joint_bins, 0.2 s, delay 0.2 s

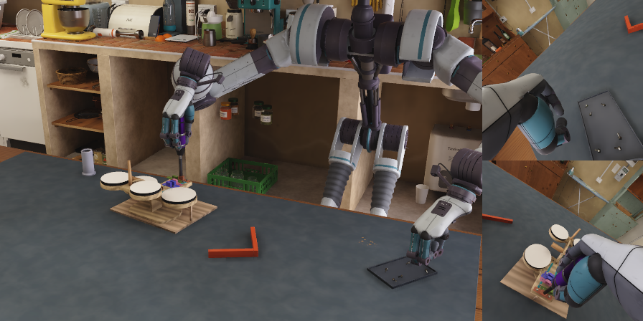R joints 40 58 2 126 48 -91 35, 615 -421 959, -3 0 -100, 99 -13 -3, 25, tips 22 35 153, 33 81 155, 9 80 153. L joints 72 59 -46 96 66 -56 3, 781 362 830, 0 0 -100, -91 42 0, 0, tips 24 -44 134, 27 -72 136, 9 -54 93. Torso joints 419. Base. Camera 2017 472 1547, -84 -41 -37, -44 90 0

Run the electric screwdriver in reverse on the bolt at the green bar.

128 128 128 128 128 128 128 22 128 128 128 128 128 128 128 128 128 128 128 128 128 128 128 128 0 128 128 128 128 128 128 128 128 128 128 128 128 128
